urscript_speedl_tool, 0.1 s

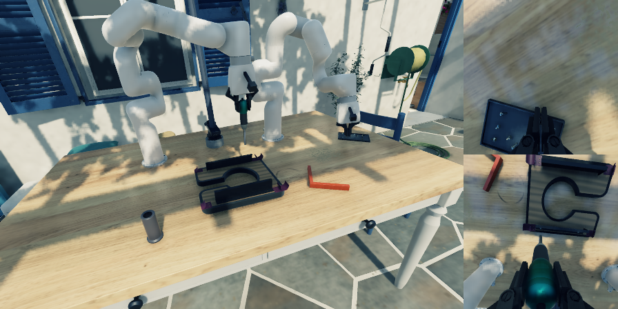R 28 208 826, 0 100 0, -94 0 -35, 36. L 566 435 1004, 6 97 -23, -97 12 21, 2. Camera 487, -4 46 89, 100 8 0

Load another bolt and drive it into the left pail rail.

speedl(in_tool([0.000, 0.000, 0.000, 0.00, 0.00, 0.00]), a=5) # right
rq_move(255) # right
speedl(in_tool([-0.045, -0.042, -0.013, 0.34, 0.86, -0.72]), a=5) # left
rq_move(254) # left
